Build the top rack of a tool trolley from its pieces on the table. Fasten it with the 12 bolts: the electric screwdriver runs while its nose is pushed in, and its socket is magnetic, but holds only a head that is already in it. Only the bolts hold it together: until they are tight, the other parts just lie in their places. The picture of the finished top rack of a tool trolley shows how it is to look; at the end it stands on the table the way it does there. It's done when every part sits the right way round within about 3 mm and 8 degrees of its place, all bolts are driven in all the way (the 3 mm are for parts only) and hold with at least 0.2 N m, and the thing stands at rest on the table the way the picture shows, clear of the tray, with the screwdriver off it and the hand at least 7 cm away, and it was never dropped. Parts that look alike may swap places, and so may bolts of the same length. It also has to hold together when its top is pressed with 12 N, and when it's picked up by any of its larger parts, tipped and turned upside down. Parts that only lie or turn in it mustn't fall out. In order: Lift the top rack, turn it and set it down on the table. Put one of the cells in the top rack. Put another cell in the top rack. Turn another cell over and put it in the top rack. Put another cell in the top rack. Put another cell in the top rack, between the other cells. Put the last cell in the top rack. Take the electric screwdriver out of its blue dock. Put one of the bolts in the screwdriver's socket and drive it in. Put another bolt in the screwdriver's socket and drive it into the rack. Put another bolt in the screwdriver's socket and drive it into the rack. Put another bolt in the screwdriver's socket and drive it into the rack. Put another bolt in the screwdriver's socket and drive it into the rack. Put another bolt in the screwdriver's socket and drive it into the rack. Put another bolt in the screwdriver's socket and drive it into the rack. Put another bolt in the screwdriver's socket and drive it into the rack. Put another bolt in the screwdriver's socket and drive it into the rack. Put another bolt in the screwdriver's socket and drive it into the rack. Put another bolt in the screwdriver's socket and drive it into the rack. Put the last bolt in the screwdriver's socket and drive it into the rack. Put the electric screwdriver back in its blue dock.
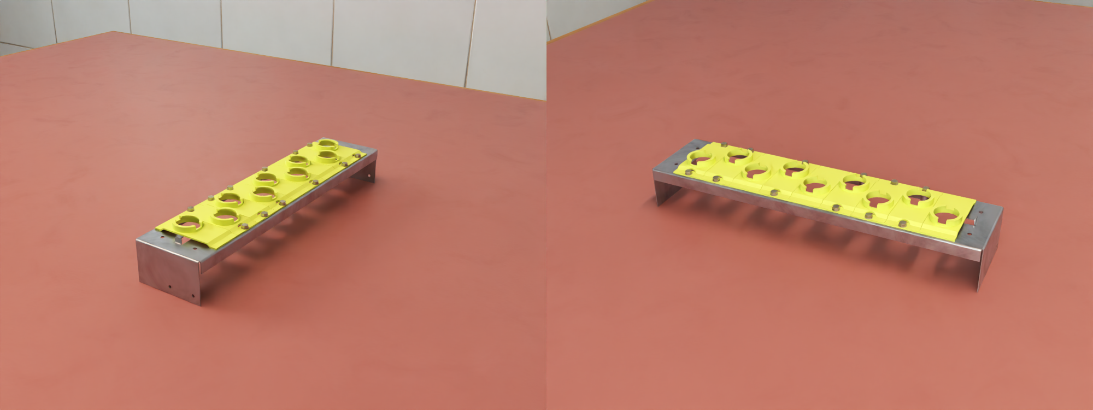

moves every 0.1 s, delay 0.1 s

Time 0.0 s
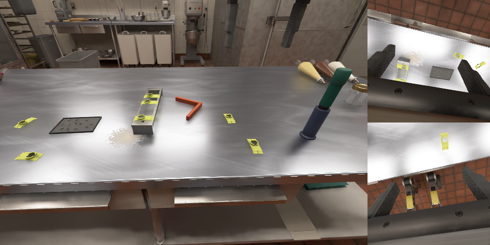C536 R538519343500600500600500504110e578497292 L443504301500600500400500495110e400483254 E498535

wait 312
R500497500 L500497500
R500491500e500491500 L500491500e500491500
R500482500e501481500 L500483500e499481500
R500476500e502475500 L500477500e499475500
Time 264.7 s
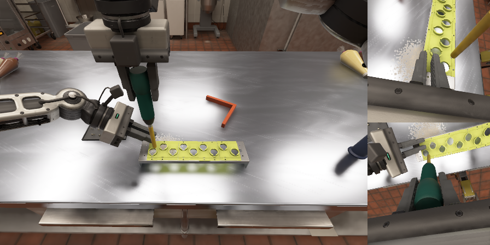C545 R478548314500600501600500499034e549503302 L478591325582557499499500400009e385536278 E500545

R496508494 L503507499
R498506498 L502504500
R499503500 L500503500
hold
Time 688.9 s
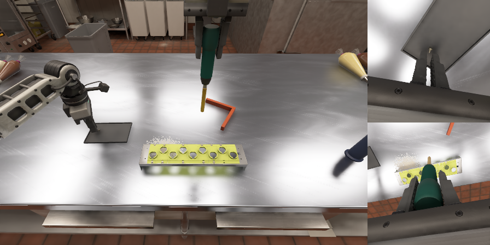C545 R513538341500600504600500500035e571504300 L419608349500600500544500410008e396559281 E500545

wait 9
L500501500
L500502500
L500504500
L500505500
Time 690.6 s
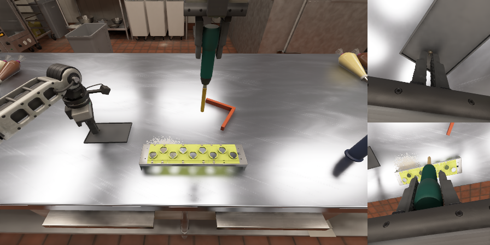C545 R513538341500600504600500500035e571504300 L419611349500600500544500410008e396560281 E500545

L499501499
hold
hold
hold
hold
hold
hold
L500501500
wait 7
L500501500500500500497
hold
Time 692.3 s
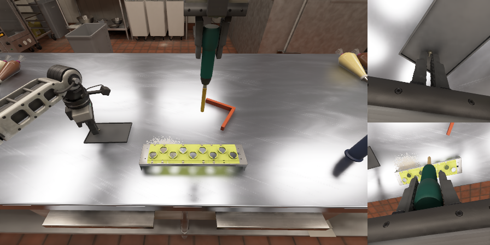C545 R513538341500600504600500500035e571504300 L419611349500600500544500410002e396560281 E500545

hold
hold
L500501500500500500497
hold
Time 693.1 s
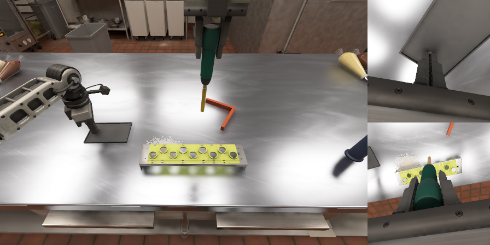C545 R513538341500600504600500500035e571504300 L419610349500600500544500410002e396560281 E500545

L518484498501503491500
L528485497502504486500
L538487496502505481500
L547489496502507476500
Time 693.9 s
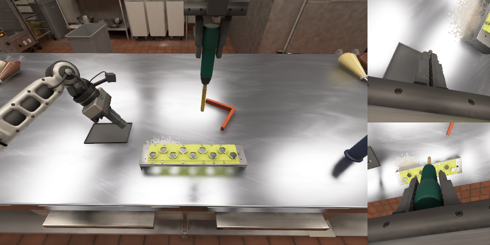C545 R513538341500600504600500500035e571504300 L452599346554584501523487404002e398565279 E500545

R500488499e497489496 L550489494506506473500
R499486499 L550488495506505473500
R498487500 L550488494507504473500
R495492500 L550488494507504473500
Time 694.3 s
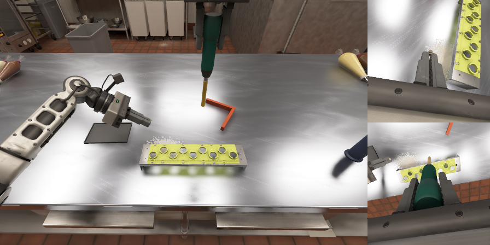C545 R513532341500600504600500500035e569499298 L477593343586551502508490401002e407578275 E500545

R492497500 L546488495507504474500
R490503500 L540490496506503477500
R489507501 L532492496505502482500
R488508500 L521494497504501488500
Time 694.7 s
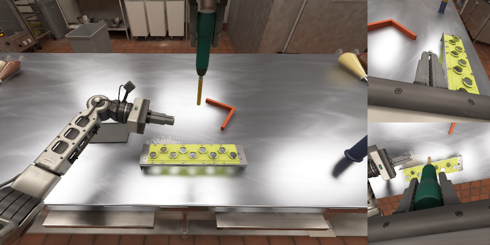C545 R509533341500600504600500500035e566499299 L495589341598518501501498400002e419587273 E500545

R487508499 L512497498502501493500
R487508500
R487508500
R487508500
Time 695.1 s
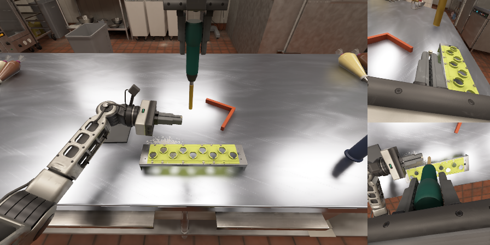C545 R503537341500600504600500500035e562501300 L498588341599512500500500400002e421588273 E500545

R488508500 L500500500
R490507500
R492505500
R494503500
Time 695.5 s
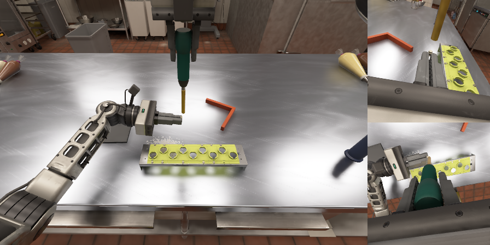C545 R498540341500600504600500500035e558502301 L498588341599512500500500400002e421588273 E500545

R496501500
hold
hold
hold
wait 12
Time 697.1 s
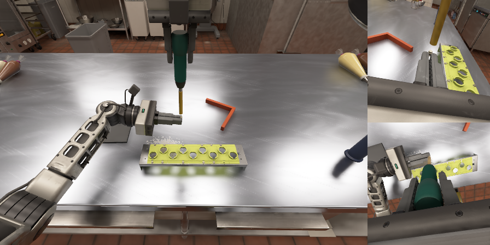C545 R497541341500600504600500500035e557502301 L498588341599512500500500400002e421588273 E500545

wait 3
R500500500
R501502500
R502505500
R502506500
R501505500
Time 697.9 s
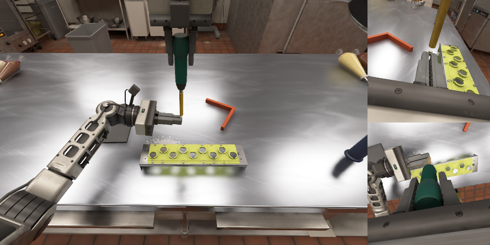C545 R498543341500600504600500500035e558503302 L498588341599512500500500400002e421588273 E500545

R500504500
R500503500
R500503500
R500504500
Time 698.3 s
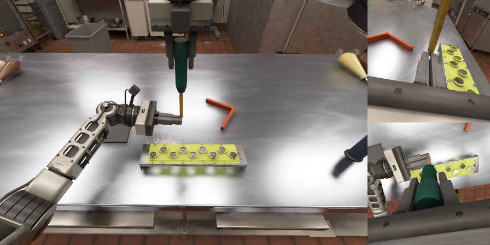C545 R498545341499600504600501500035e559504302 L498588341599513500500500400002e421588273 E500545

R500505499
R500505499 L500498500
R500504500
R500504500
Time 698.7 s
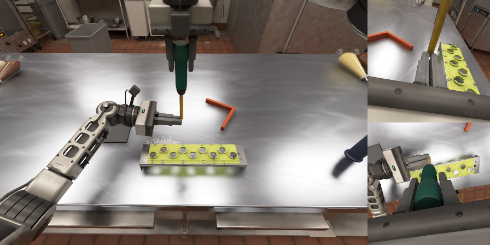C545 R498546341500600504600500500035e559505302 L498589341599513500500500400002e421588273 E500545

R500504500
hold
hold
R500502500 L500497500500500499507
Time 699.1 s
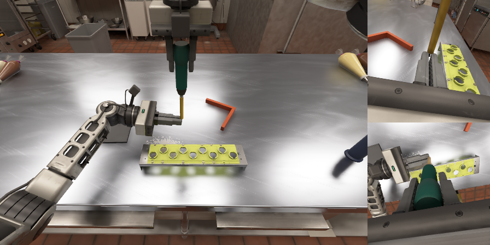C545 R498546341500600504600500500035e559505302 L498589341599513500500500400003e421588273 E500545

R499500500
R499498500
hold
hold
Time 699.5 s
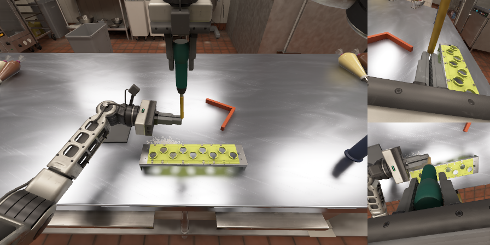C545 R498545341500600504600500500035e559504302 L498588341599513500500500400003e421588273 E500545

R500501499
hold
hold
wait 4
Re499513505
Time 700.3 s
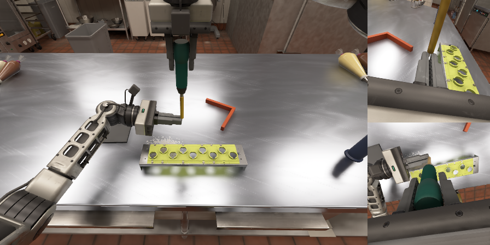C545 R498545341500600505600500500035e559504302 L498588341599513500500500400002e421588273 E500545

hold
hold
hold
hold
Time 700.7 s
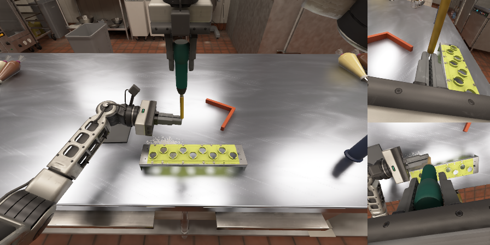C545 R498545341500600505600500500035e559508303 L498588341599513500500500400002e421588273 E500545

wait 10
L500499500500500500515
L500499500500500500507
hold
R500500500
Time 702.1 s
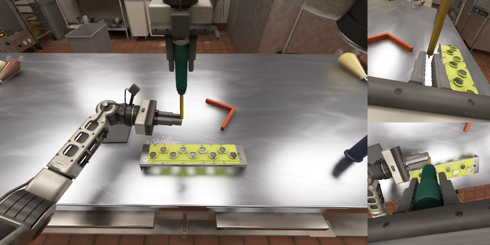C545 R498546341500600505600500500035e559508303 L498588341599513500500500400011e421588273 E500545

hold
R500498500
R500496500 L498500499
R500494500 L494501499
R500492500 L489501499
R503493497 L486501500
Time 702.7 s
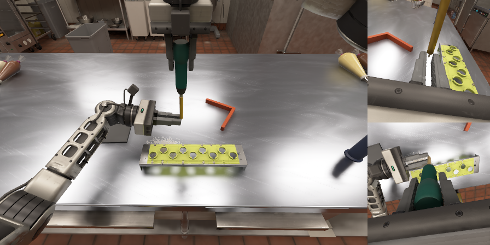C545 R498545341499600504600501500035e558507303 L496588341599513500500500400009e420588272 E500545

R507496493 L487500500
R514500487 L493501498500500501500
R520505480 L501501496501500503500
R527508473 L511503492501500506500
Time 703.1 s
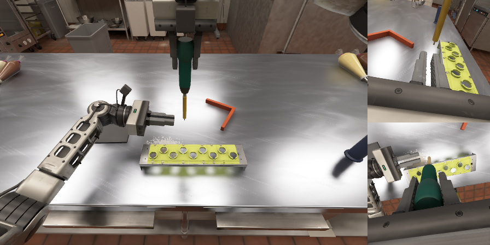C545 R501544338500600505600500500035e563507302 L492588341599513500500500400009e418588271 E500545

R533510468 L520505489500500510500e501502499
R535511465 L528507485500500513500
R535512465 L534507482500500515500
R532513468 L535507480500500517500
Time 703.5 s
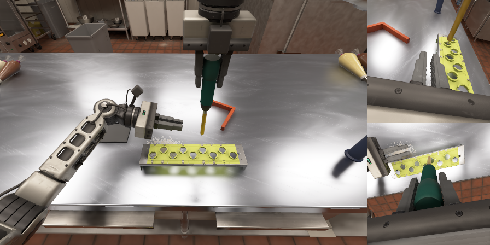C545 R515548325499600505600501500035e582510299 L500590336596527500500500400009e418588271 E500545

R527513473 L534507480500500517500
R519512481 L532508483500500515500
R512511489e513503492 L528509487500500512500
R506508495 L521509491500500508500
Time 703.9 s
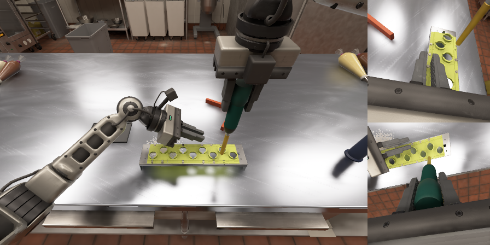C545 R527554313499600505600501500035e595514293 L515593328587550500500500400009e421585276 E500545

R502504498 L515510494500500505500
R500502499 L509509497
L505508499
L501506500
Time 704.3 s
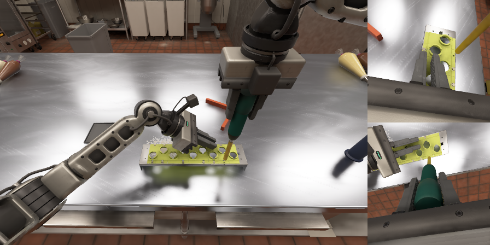C545 R528557312500600504600500500035e597515292 L523598325582557500500500400009e426586278 E500545

L500504500
hold
hold
hold
hold
